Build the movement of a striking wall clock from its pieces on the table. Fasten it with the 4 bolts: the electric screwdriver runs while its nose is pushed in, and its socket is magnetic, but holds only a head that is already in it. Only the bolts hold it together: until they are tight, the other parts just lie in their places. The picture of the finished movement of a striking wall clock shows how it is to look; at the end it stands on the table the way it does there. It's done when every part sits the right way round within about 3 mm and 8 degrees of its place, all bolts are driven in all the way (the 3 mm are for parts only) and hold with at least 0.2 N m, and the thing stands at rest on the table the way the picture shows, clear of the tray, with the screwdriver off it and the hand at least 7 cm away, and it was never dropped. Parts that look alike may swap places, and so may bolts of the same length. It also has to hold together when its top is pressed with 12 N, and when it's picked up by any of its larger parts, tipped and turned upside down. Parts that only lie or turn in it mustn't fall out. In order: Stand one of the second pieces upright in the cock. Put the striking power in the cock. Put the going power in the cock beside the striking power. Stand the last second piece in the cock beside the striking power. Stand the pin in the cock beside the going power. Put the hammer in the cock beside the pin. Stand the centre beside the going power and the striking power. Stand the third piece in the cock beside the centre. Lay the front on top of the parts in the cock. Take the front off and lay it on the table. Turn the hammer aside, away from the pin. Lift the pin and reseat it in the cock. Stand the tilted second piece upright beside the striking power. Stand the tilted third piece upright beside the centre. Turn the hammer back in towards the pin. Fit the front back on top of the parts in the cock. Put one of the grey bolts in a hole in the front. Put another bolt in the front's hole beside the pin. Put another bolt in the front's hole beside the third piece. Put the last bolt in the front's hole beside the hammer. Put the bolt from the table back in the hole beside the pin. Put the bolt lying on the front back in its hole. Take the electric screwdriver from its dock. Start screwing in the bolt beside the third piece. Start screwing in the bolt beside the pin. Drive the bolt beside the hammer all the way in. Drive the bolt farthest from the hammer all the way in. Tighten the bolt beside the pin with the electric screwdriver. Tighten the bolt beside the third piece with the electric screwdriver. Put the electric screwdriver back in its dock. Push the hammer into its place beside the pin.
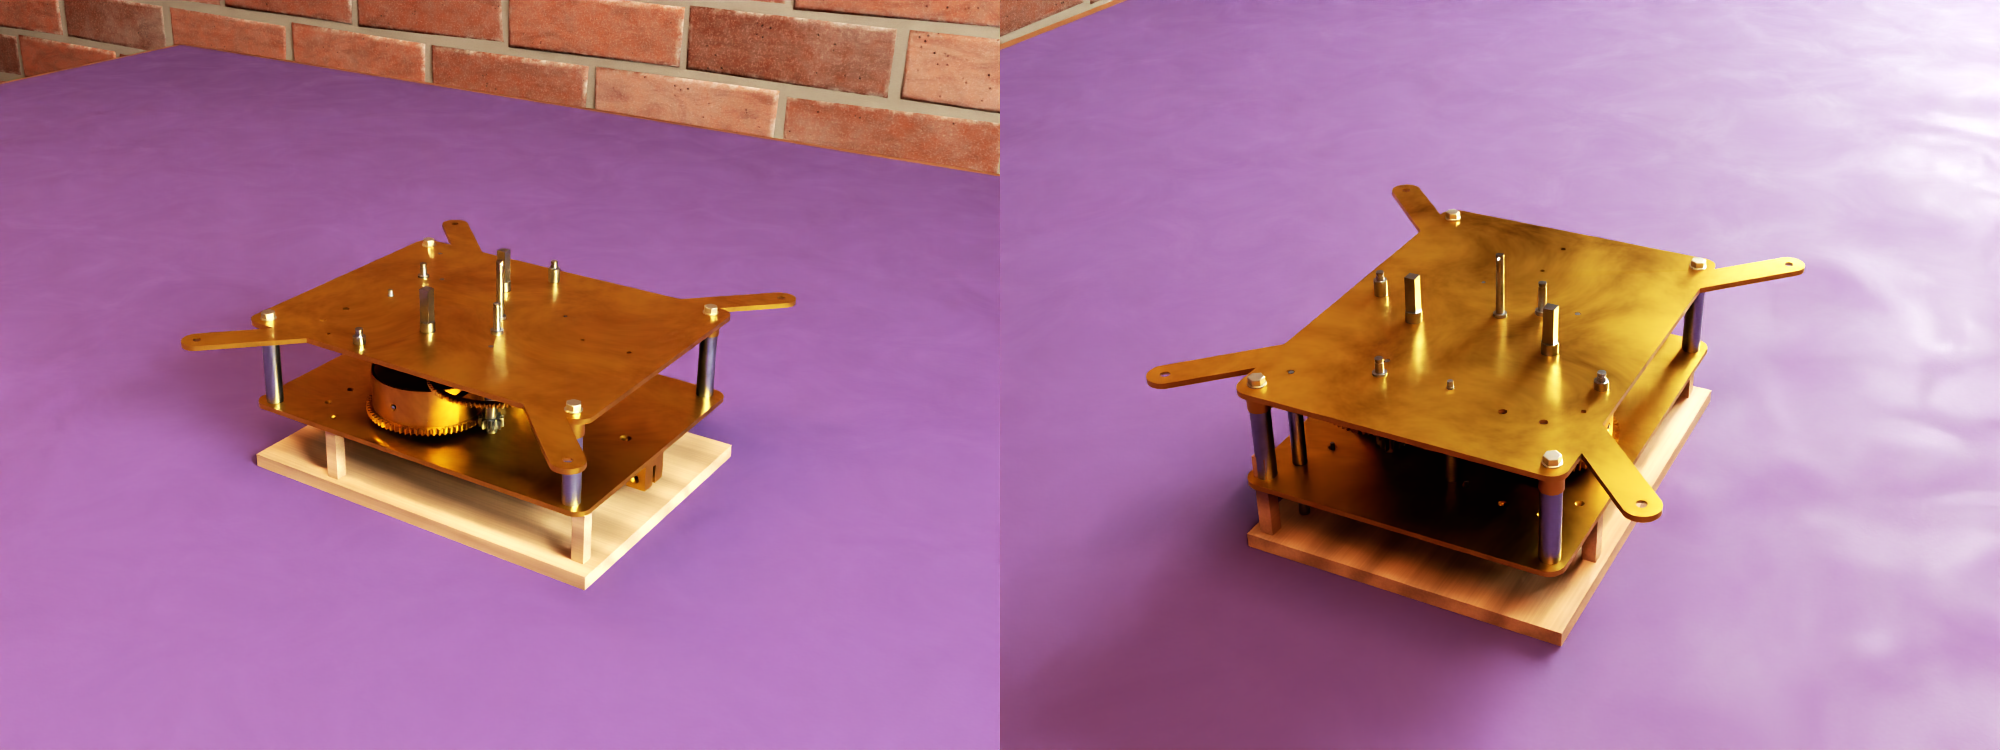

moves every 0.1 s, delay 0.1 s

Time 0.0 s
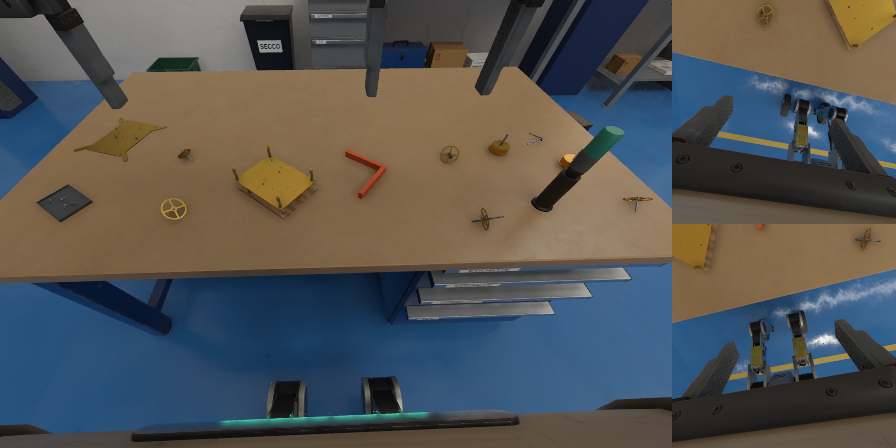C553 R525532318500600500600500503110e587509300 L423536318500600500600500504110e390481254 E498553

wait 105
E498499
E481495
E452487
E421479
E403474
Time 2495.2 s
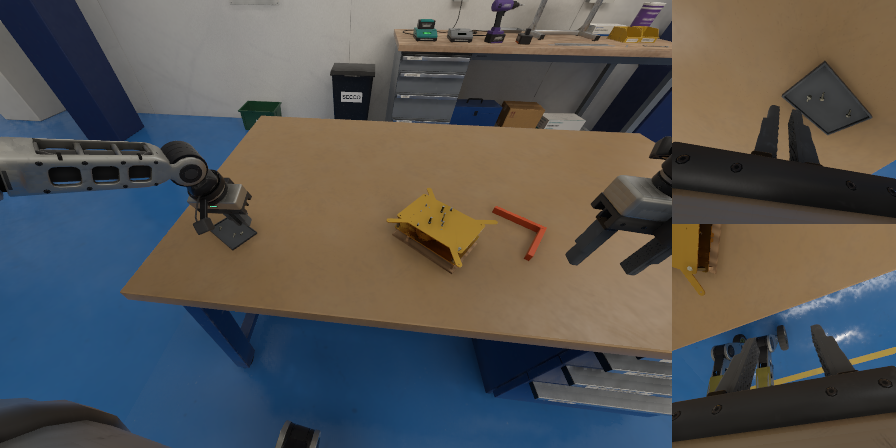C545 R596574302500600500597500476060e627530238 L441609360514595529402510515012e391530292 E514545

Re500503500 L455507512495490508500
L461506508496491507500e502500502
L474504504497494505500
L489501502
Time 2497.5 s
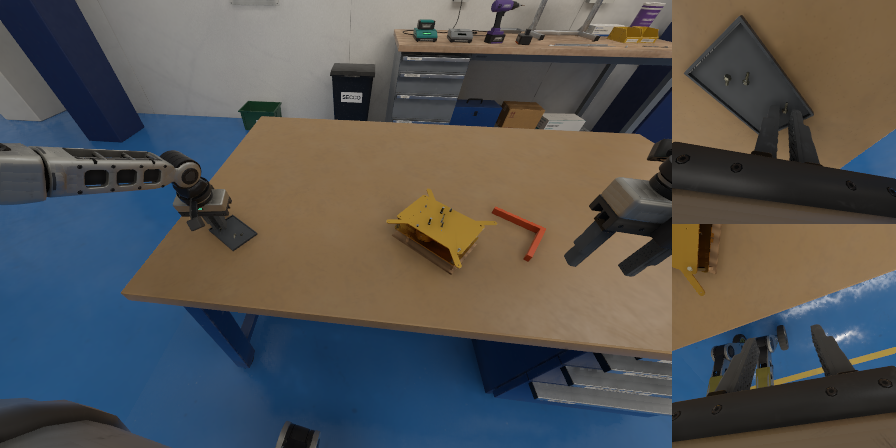C545 R596575302500600500597500476060e627531238 L421622369499597523400500496012e397535298 E514545

hold
hold
L500500500500500500488
hold
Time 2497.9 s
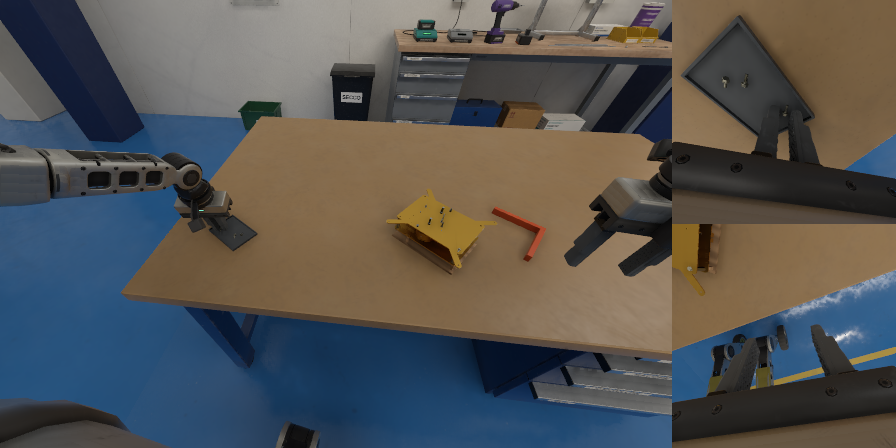C545 R596575302500600500597500476060e627531238 L421623369499597523400500496012e397535298 E514545

hold
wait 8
L500497500
L500493500
L500487500
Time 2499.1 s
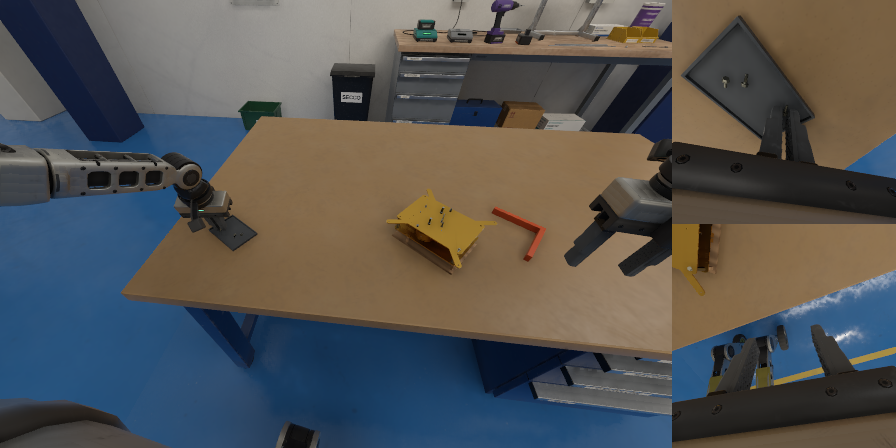C545 R596575302500600500597500476060e627531238 L421623369499597523400500496006e397535298 E514545

L500481501
L500479501
L501480501
L502485500
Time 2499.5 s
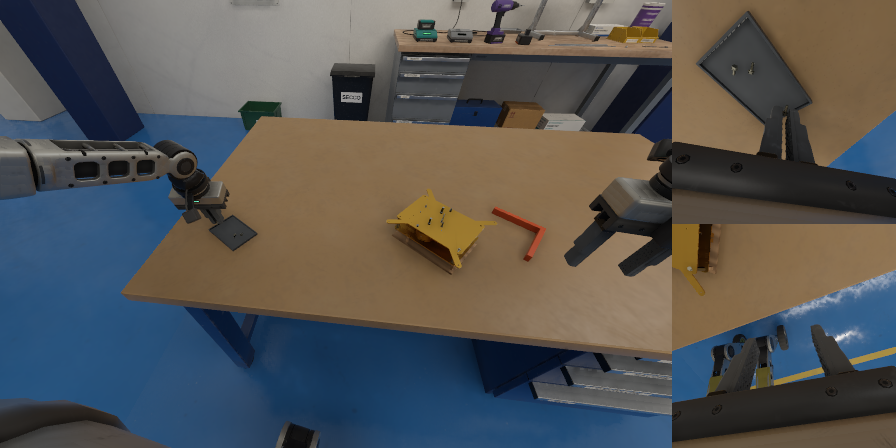C545 R596575302500600500597500476060e627531238 L421616369499597523400500496006e395532296 E514545

hold
hold
hold
hold
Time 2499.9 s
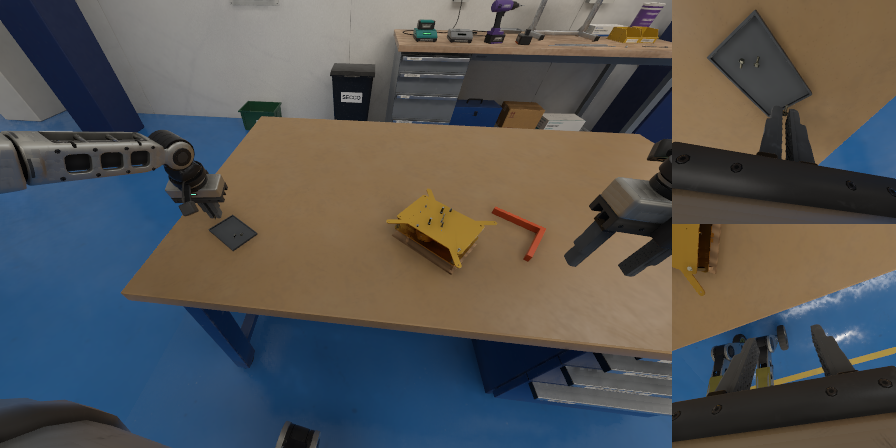C545 R596575302500600500597500476060e627531238 L422612369499597523400500496006e394531296 E514545

hold
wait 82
L502502500500496500500
L506506500500489500500e507498506
Re500500500 L509510499500484500500
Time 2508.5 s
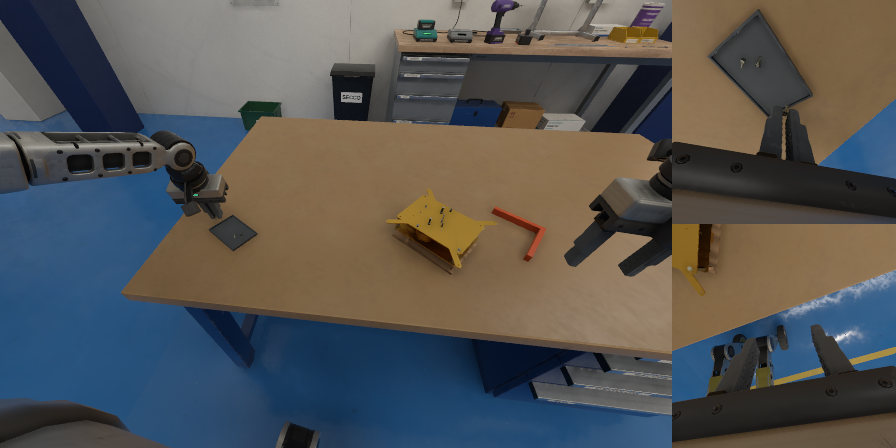C545 R596575302500600500597500476060e627531238 L422613369498597523400500492006e395532296 E514545

L511511499500483500500e510501509
L510512498500484500500
L509510499500487500500
L504515498500491500500
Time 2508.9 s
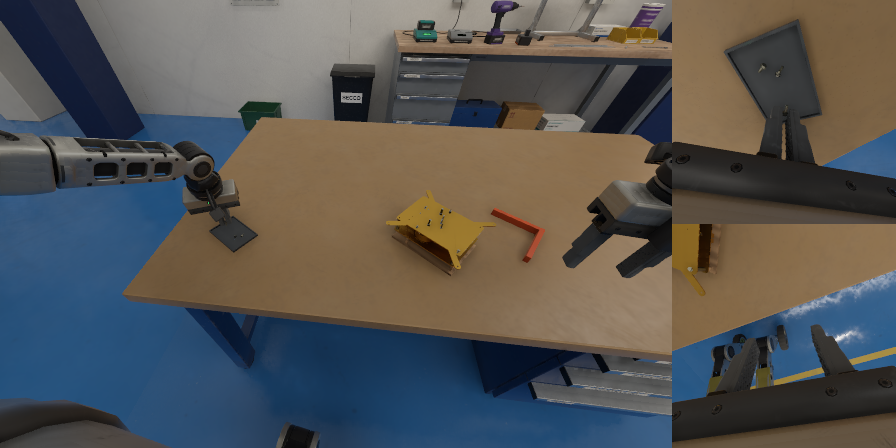C545 R596576302500600500597500476060e627532238 L427619368493597522405500468006e399533300 E514545

L501513500
L500510500500499500500
L501507500
L501505500
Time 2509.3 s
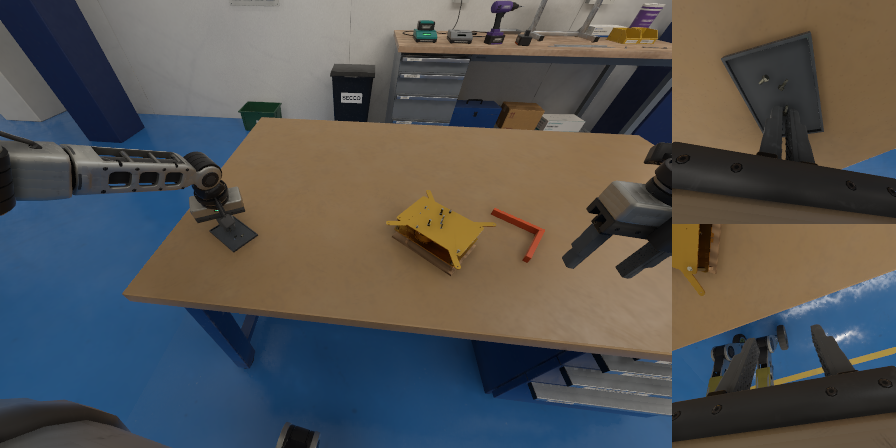C545 R596576302500600500597500476060e627532238 L427624368491597521407500462006e401535301 E514545

hold
hold
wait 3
L500500500500500500515
L500500500500500500506
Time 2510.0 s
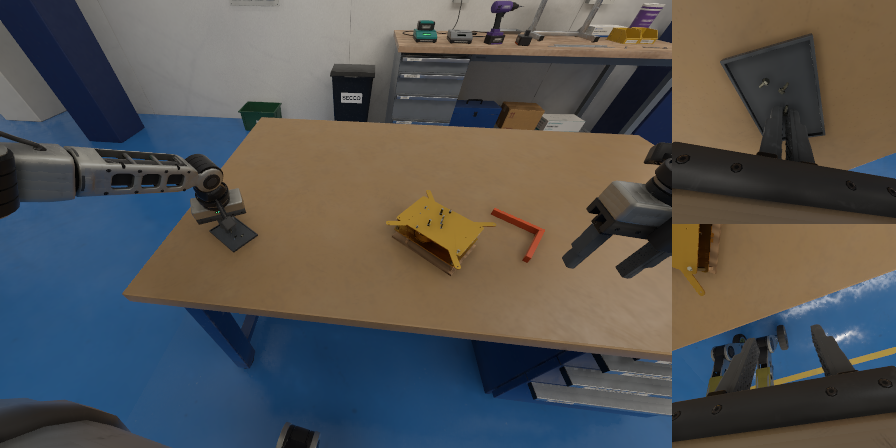C545 R596576302500600500597500476060e627532238 L428625368491597521407500462006e401536302 E514545

hold
hold
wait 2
L500499500
L500494500
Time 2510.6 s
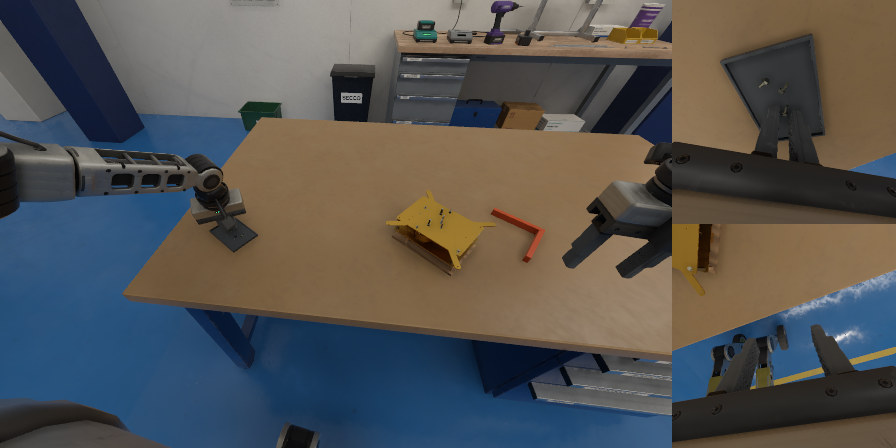C545 R596576302500600500597500476060e627532238 L428625368491597521407500462012e401536302 E514545

L500489500499500500500
L500487499495500498500
L500487498490500496500
L501486498487500495500
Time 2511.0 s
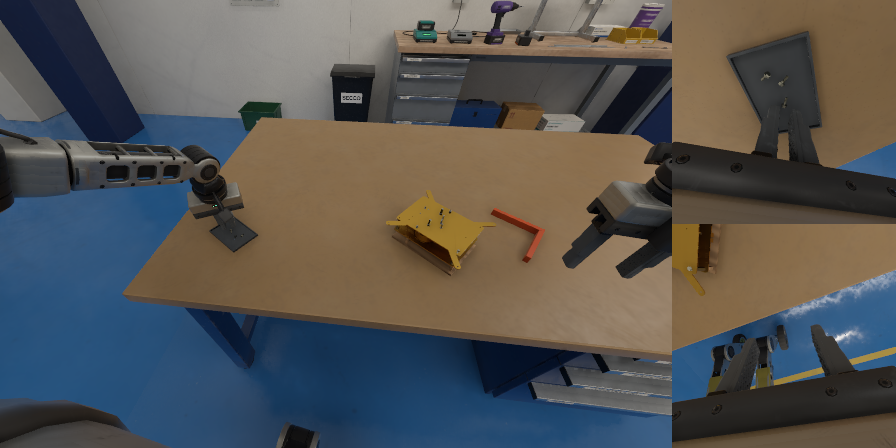C545 R596576302500600500597500476060e627532238 L427620368493598516407500462012e401535301 E514545

L502486497486500495500
L502487497487500495500
L501489498488500495500
L501493498493500497500
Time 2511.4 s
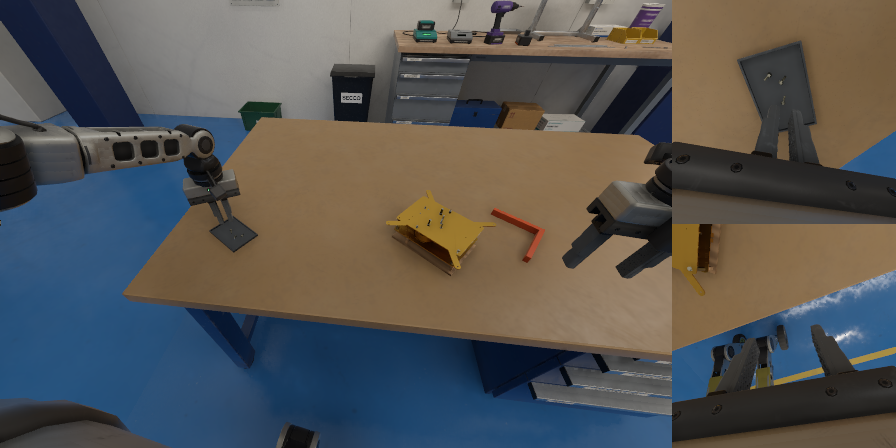C545 R596576302500600500597500476060e627532238 L428614367501600496407500462012e405534304 E514545

hold
hold
L499500501500500500500
hold
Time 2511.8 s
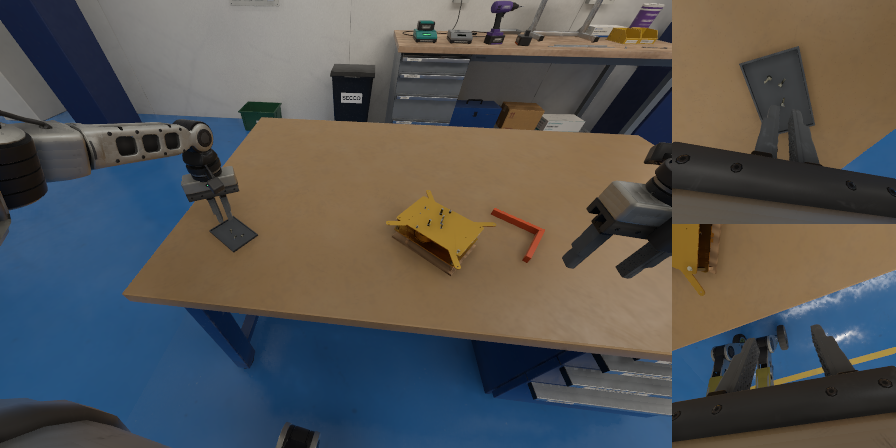C545 R596576302500600500597500476060e627532238 L428613366503600492407500462012e406535305 E514545

hold
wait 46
L500502500
L500511502500501500500
L499520505500502500500
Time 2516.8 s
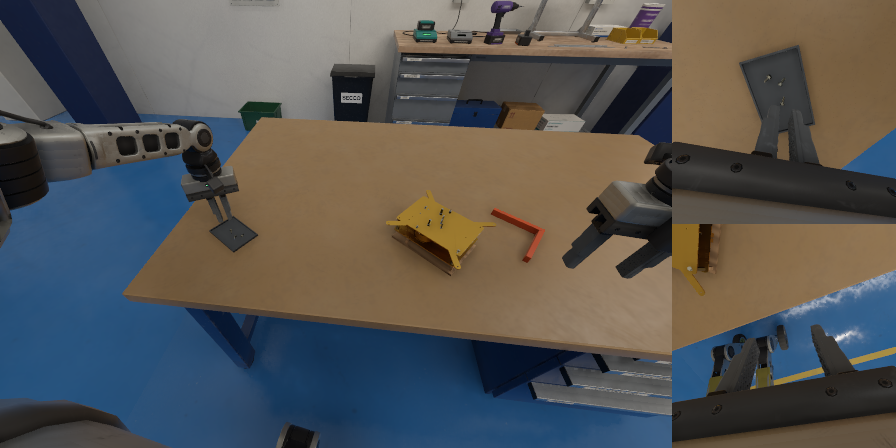C545 R596576302500600500597500476060e627532238 L428613366503600492407500462012e407535306 E514545

L499522505500502500500
L499518504500502500500
L499514502
L499511501
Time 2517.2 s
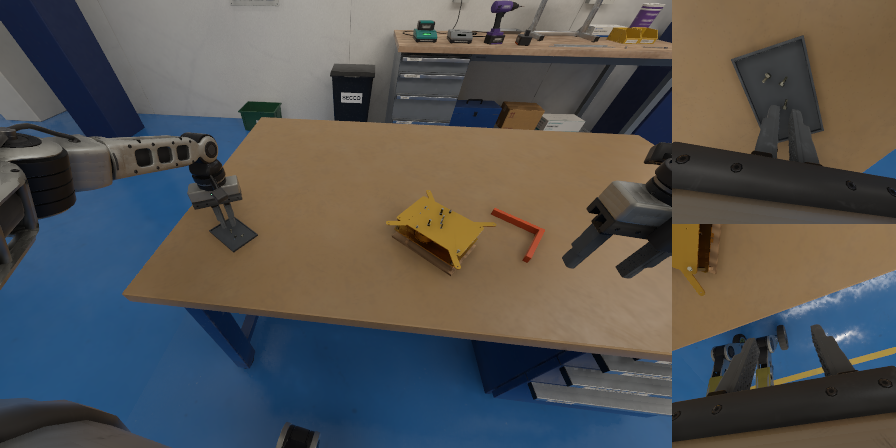C545 R596576302500600500597500476060e627532238 L428622368503600492406500465012e411540308 E514545

L499506500
hold
hold
hold
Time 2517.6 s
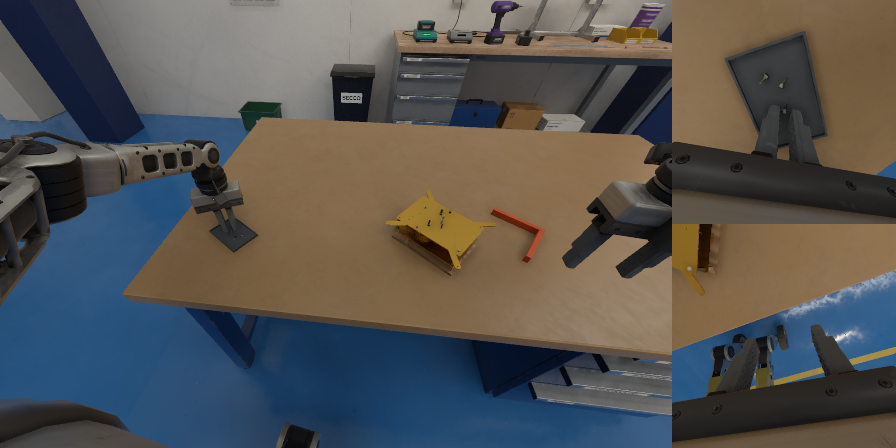C545 R596576302500600500597500476060e627532238 L427624368503600492406500465012e412542308 E514545

hold
hold
L500501500
L500502500
L500502500
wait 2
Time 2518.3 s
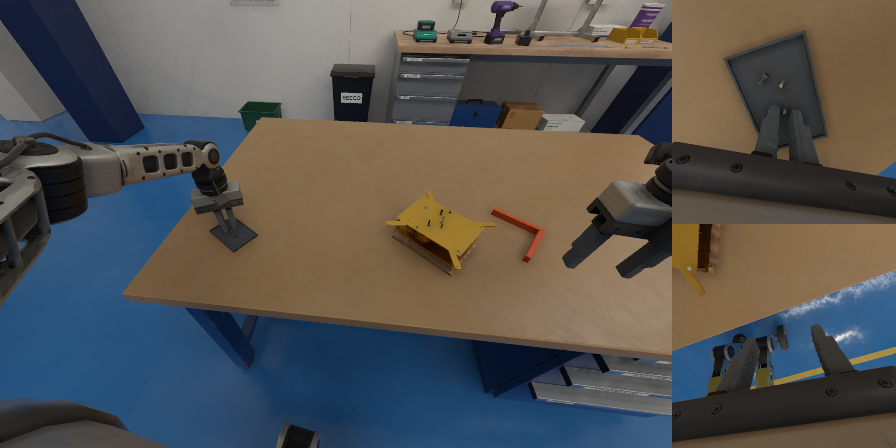C545 R596576302500600500597500476060e627532238 L427625369503600492406500465012e412542308 E514545

L500501500500500500488
hold
hold
hold
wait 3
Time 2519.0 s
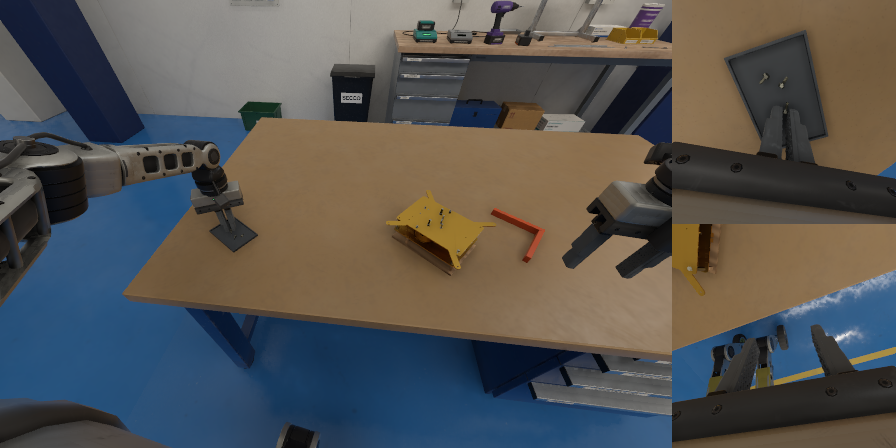C545 R596576302500600500597500476060e627532238 L427625369503600492406500465006e412542308 E514545

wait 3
L500499500
L500495500
L500490500e497491500
L501484500
L501480500
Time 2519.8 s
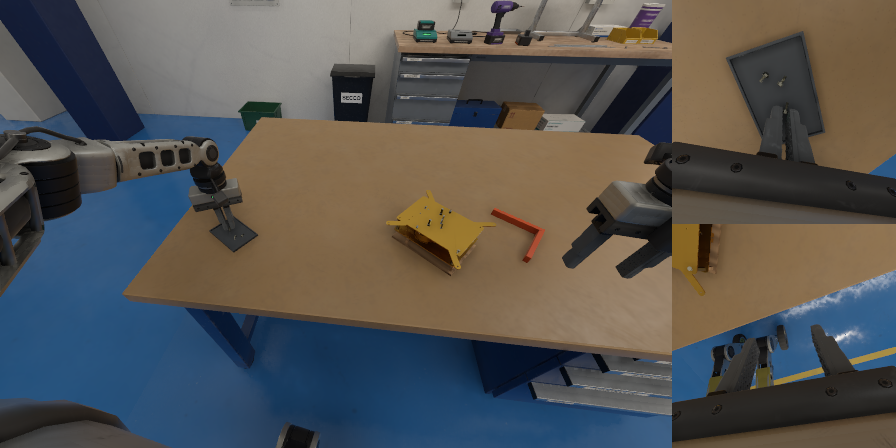C545 R596576302500600500597500476060e627532238 L427622368503600492406500465006e412540308 E514545

L501479501
L501483501
L501491500
hold
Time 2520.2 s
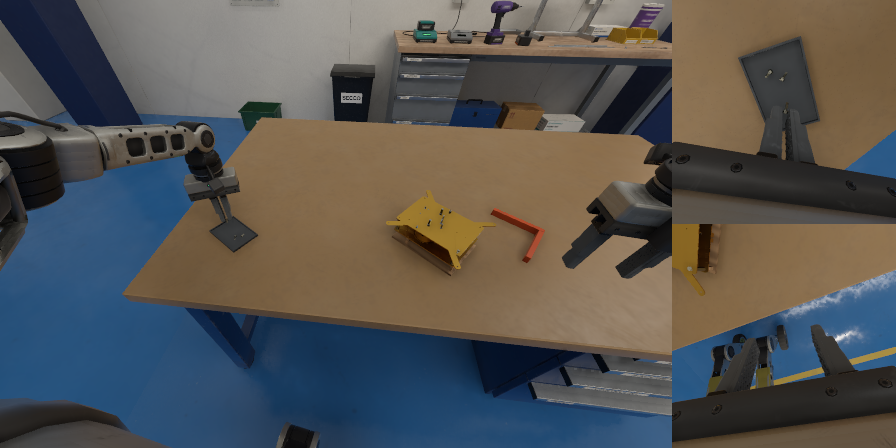C545 R596576302500600500597500476060e627532238 L428614369503600492406500465006e409536307 E514545

hold
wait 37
L501500500500501500500
L513498499504503498500
L528496499509505496500
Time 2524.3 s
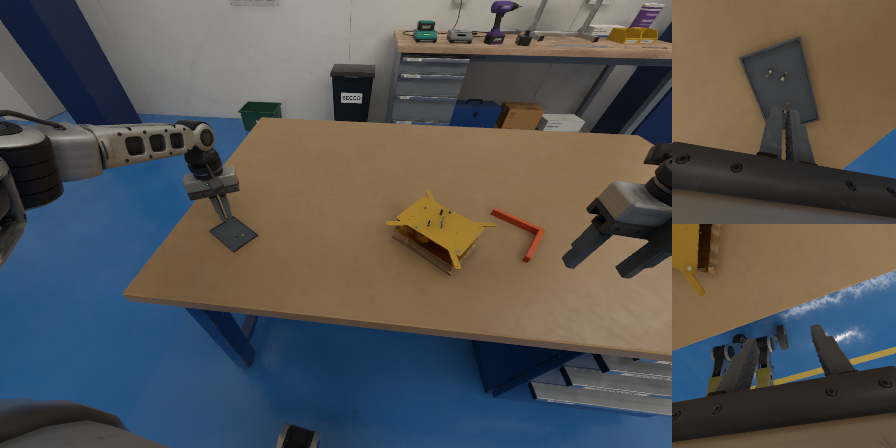C545 R596576302500600500597500476060e627532238 L428614369503600492406500466006e409536307 E514545

L538494498512507495500e489492493
Re500500500 L544494498513508494500
L546495498514509494500e495495497
Re500504500 L544496498514509495500
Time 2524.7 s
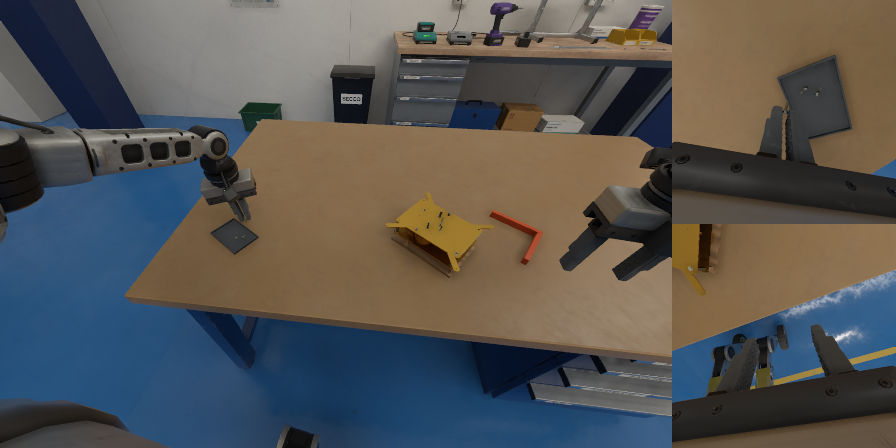C545 R596577303500600500597500476060e627533238 L443613368509599508404511476006e405535304 E514545

L544493498515508495500
L544494497515508496500e502497502
L544492499515508496500
L543494499515508497500
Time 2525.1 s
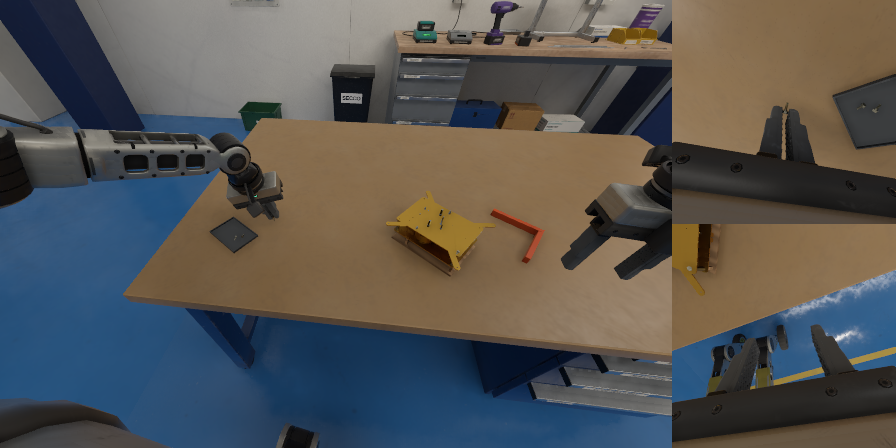C545 R596576302500600500597500476060e627533238 L463610367518594528403521492006e405532304 E514545

L543494499515508497500
L545494498516508498500
L545494499516507498500
L543493501516506498500
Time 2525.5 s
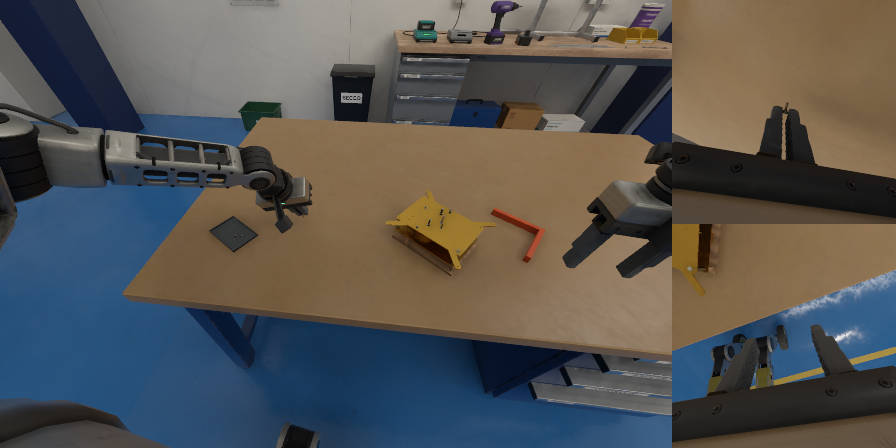C545 R596576302500600500597500476060e627532238 L482607367526585546404524510006e410533308 E514545

L542494500516506499500
L541494499517506500500
L542494499517506500500
L544492499517506500500
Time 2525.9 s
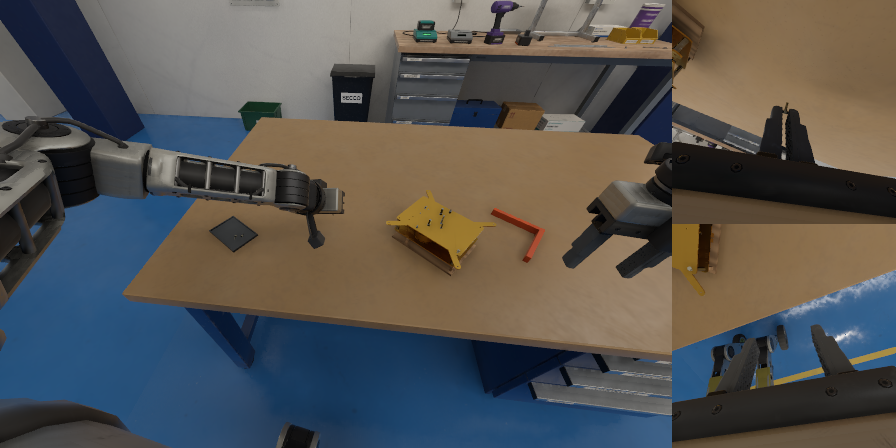C545 R596576302500600500597500476060e627532238 L501604367532571563405521524006e419539311 E514545

L544491498517506500500
L542490498517505500500
L542490497517504500500e534511504
L542491497517504501500
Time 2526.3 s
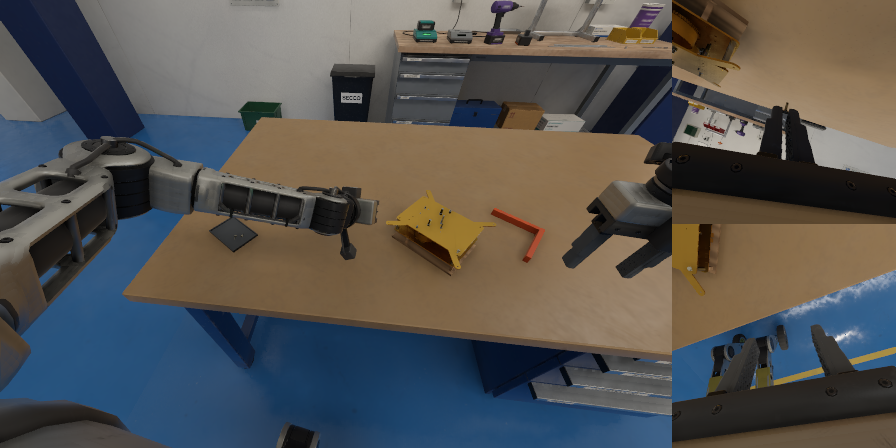C545 R596576302500600500597500476060e627532238 L520600366538553575408513537006e432546314 E514545

L541492497516503501500
L537495497514503501500
L525505498510502501500
L511516498505501501500
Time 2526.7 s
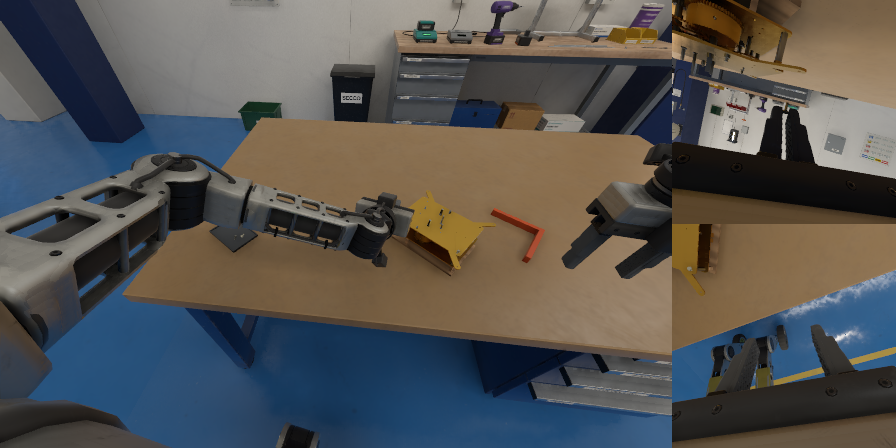C545 R596576302500600500597500476060e627533238 L538597365542535584410502544006e448551315 E514545

L503513499
hold
hold
L500500499
hold
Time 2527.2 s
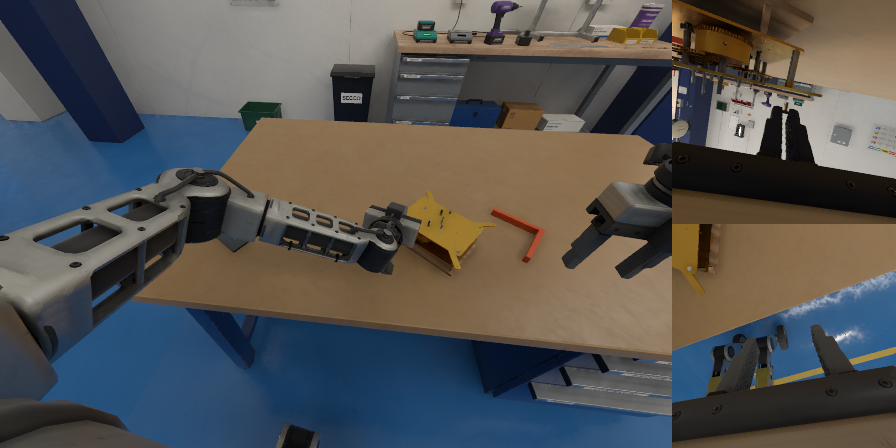C545 R596576302500600500597500476060e627533238 L541601364542532585410500544006e452555313 E514545

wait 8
L500501500
L500503500
L501505499
L501505499
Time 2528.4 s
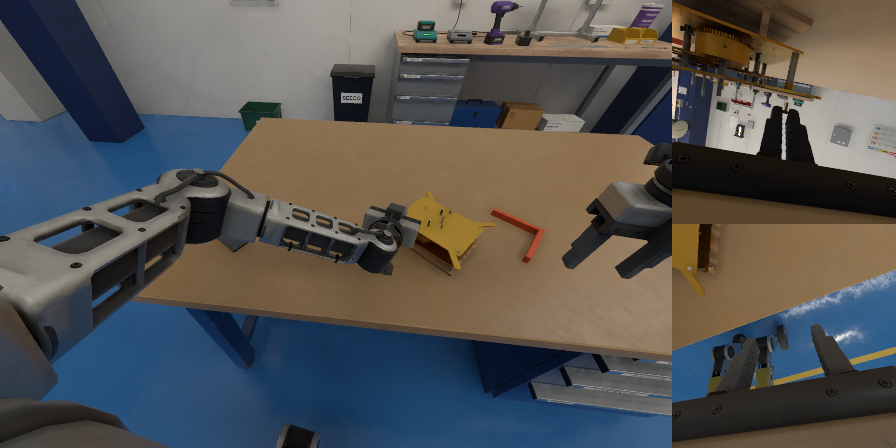C545 R596576302500600500597500476060e627533238 L541602364542532585410500544006e452555313 E514545

L501504500
hold
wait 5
L500501500
hold
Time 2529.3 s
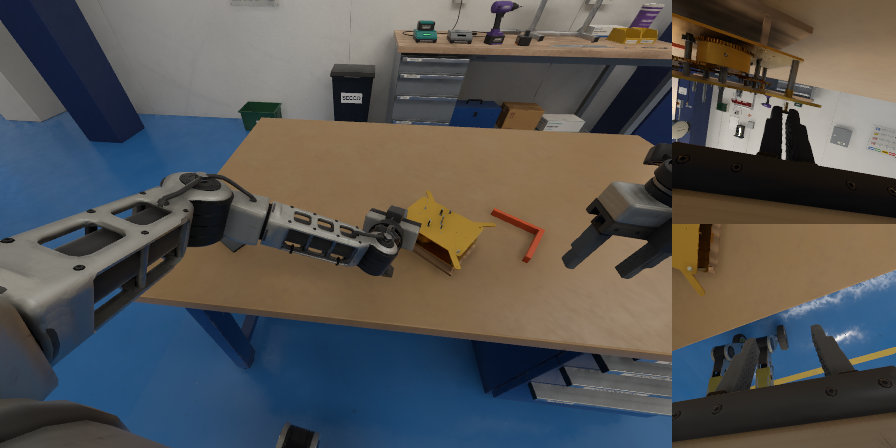C545 R596576302500600500597500476060e627533238 L541604364542532585410500544006e452556313 E514545

L500502499
L500502499
L500502499
L500502500500499499500
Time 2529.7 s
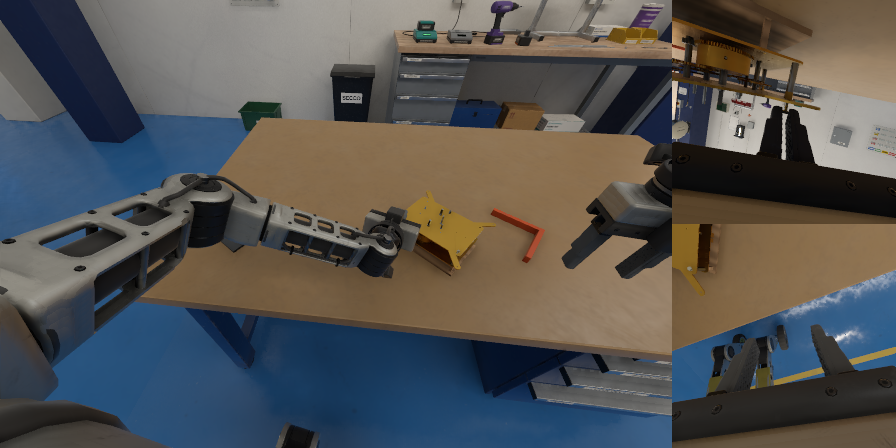C545 R596576302500600500597500476060e627533238 L541604364542532585410500544006e452557312 E514545

hold
L500501500500500500500
hold
hold
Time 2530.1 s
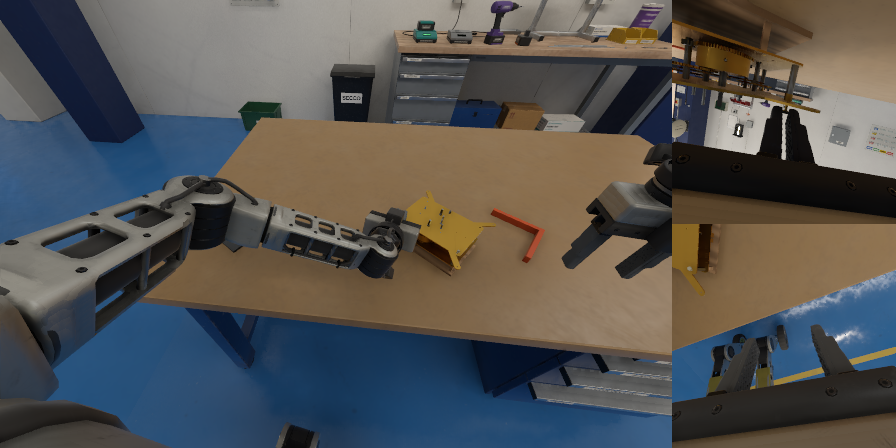C545 R596576302500600500597500476060e627533238 L541605364542531585410500544006e453557312 E514545

hold
L500500499
L500499499
L500498499
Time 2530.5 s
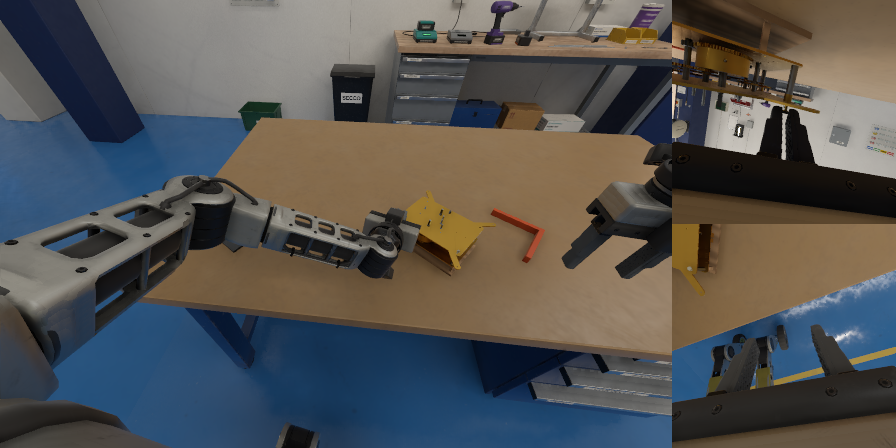C545 R596576302500600500597500476060e627533238 L541605364542531585410500544006e453557312 E514545

hold
L500498500
L500500500
L499501500
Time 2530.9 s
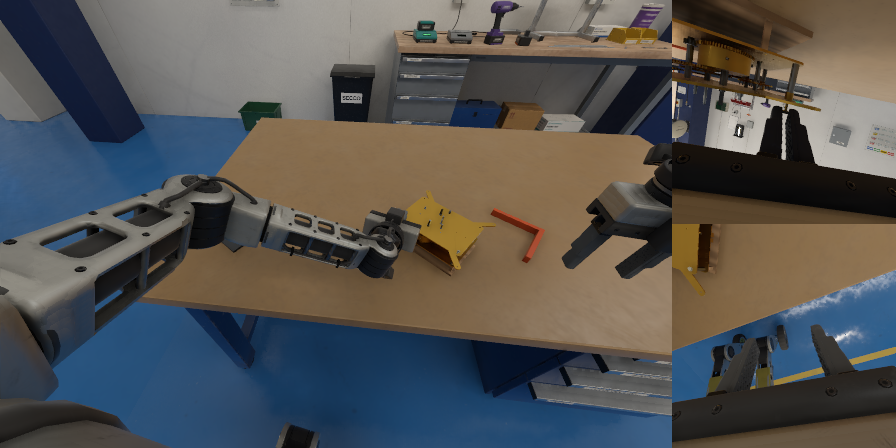C545 R596576302500600500597500476060e627533238 L541604363542531585410500544006e452557312 E514545

L500502500
L500503500
hold
hold
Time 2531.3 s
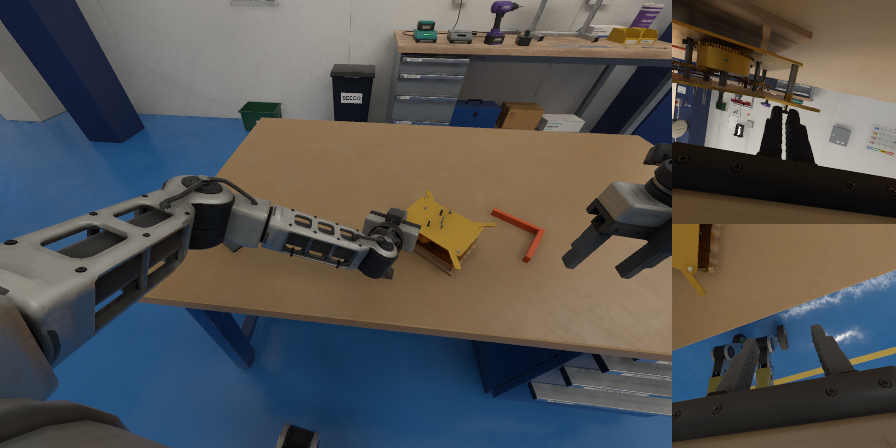C545 R596576302500600500597500476060e627533238 L541605364542531585410500544006e453557312 E514545

hold
hold
hold
L501500499
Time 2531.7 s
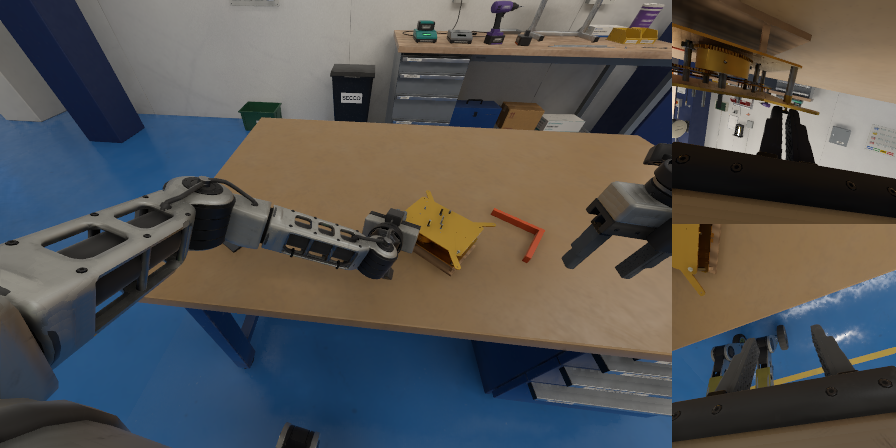C545 R596576302500600500597500476060e627533238 L541605364542531585410500544006e453557312 E514545

L501501499
L501502499
L501503499
hold
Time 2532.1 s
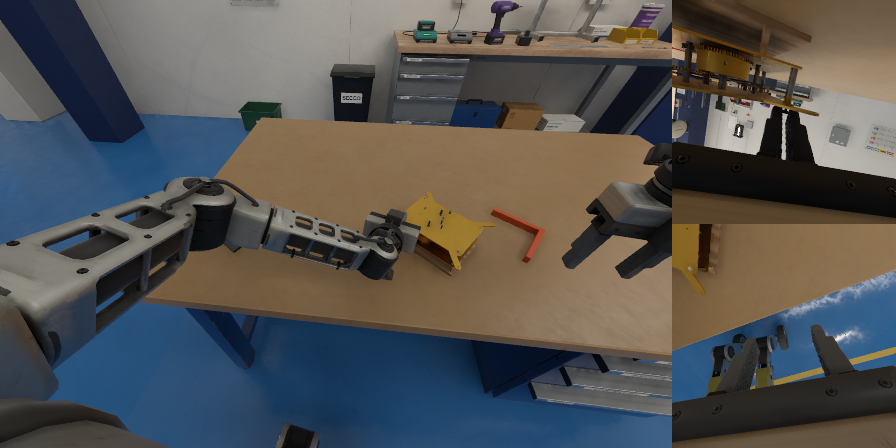C545 R596576302500600500597500476060e627533238 L541606364541531585410500544006e453558312 E514545

L501501500
hold
L501501501
L500501502
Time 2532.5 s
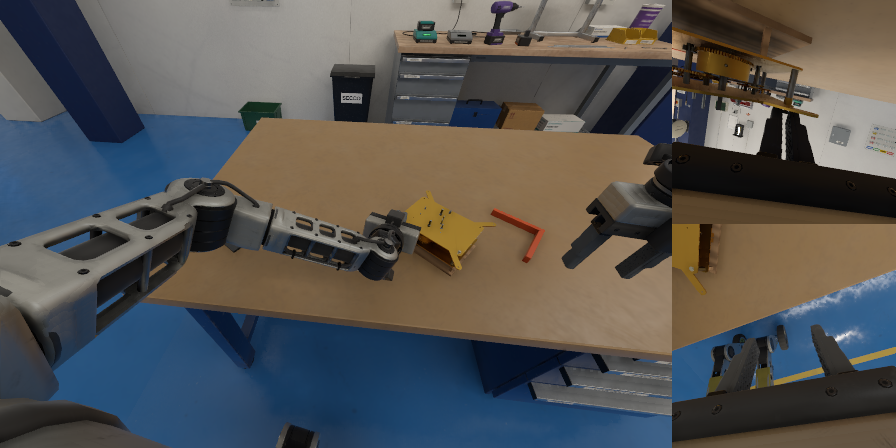C545 R596576302500600500597500476060e627533238 L541606364541531586410500544006e453558312 E514545

hold
L499502501
L498502501
hold
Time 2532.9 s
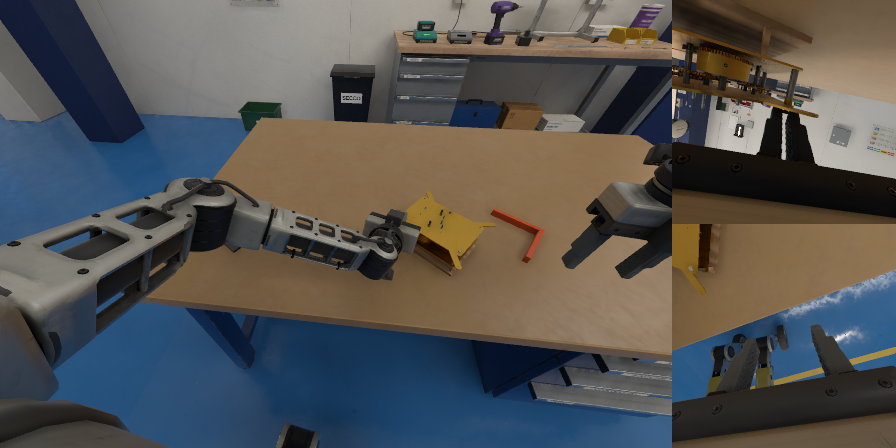C545 R596576302500600500597500476060e627533238 L541606364542531585410500544006e453558312 E514545

hold
hold
hold
hold
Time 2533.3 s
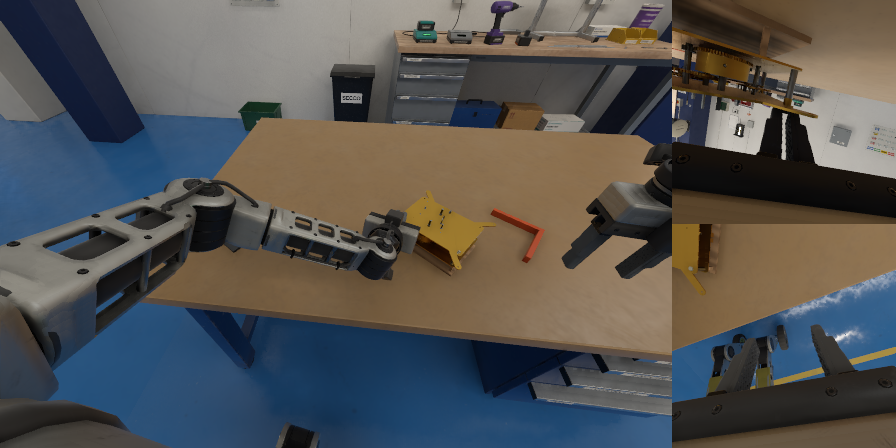C545 R596576302500600500597500476060e627533238 L541606364542531585410500544006e453558312 E514545

L499501500
L499501499
L499502498
hold
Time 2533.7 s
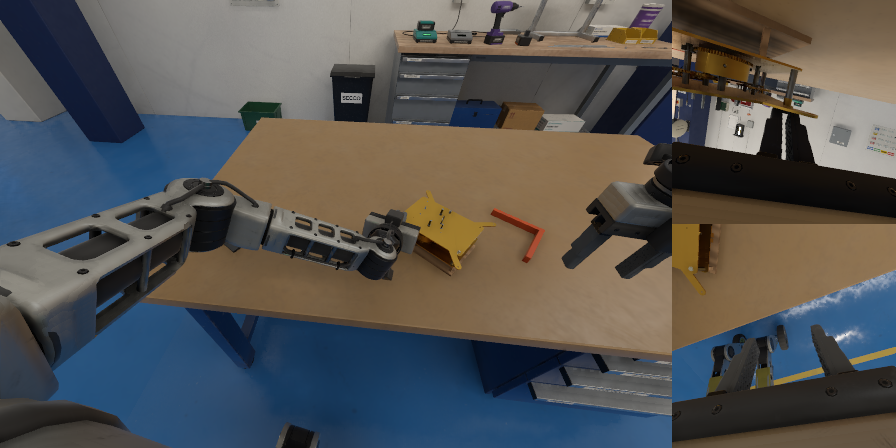C545 R596576302500600500597500476060e627533238 L541606364542531585410500544006e453558312 E514545

L499501498
L500501497
hold
L501501497
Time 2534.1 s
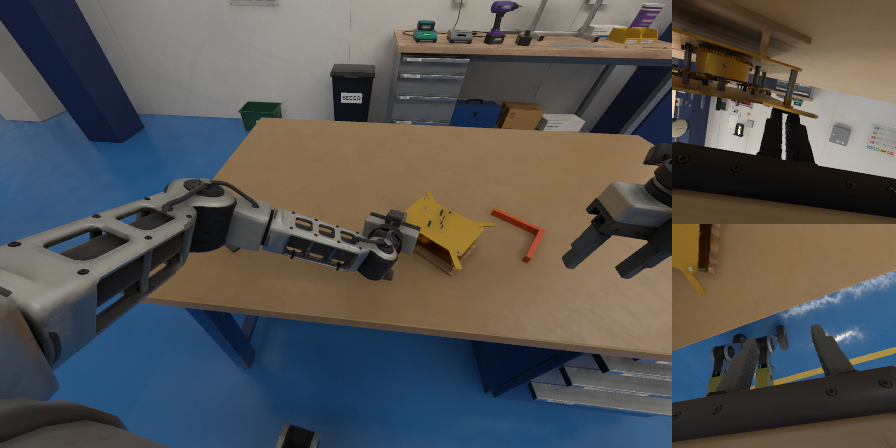C545 R596576302500600500597500476060e627533238 L541606364542531586410500544006e453558312 E514545

hold
L501501498
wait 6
L501500499
hold
L501500499499501500515
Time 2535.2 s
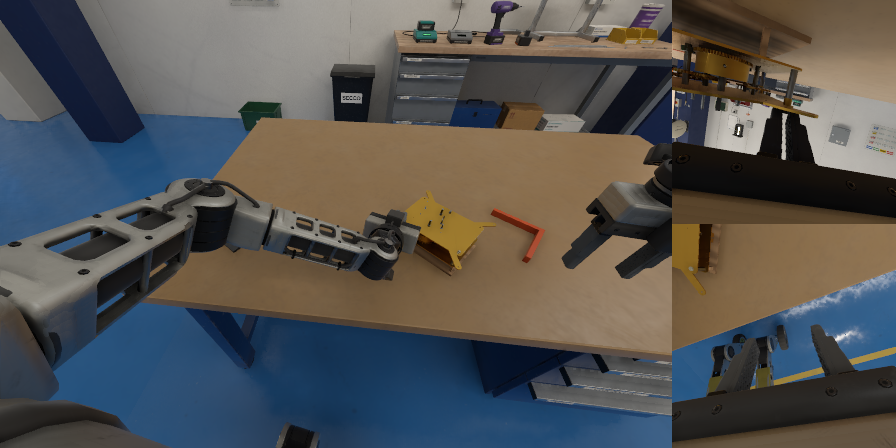C545 R596576302500600500597500476060e627533238 L541606364541531586410500543006e453558312 E514545

L501500499499500500506
L501500499500500500500
hold
hold
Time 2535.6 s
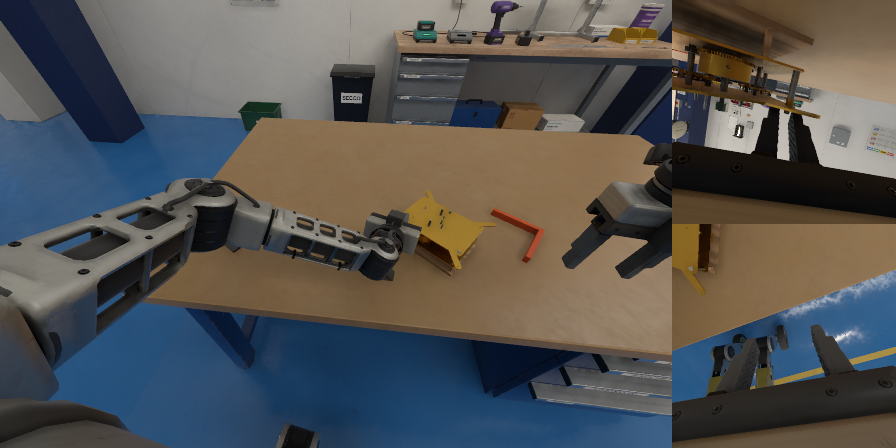C545 R596576302500600500597500476060e627533238 L541606363542531585410500544012e453558312 E514545

hold
hold
hold
hold
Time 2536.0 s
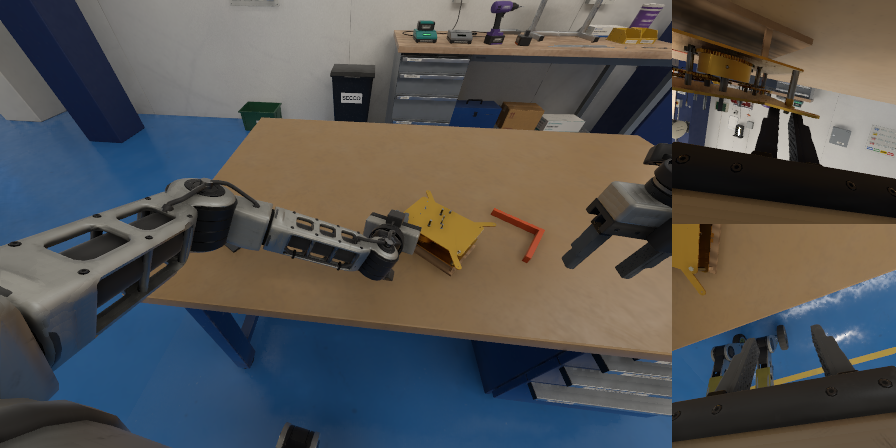C545 R596576302500600500597500476060e627533238 L541606363542531585410500544012e453558312 E514545

L500496501
L499491500500500500507
L498485496
L496480491500500500509e492487506
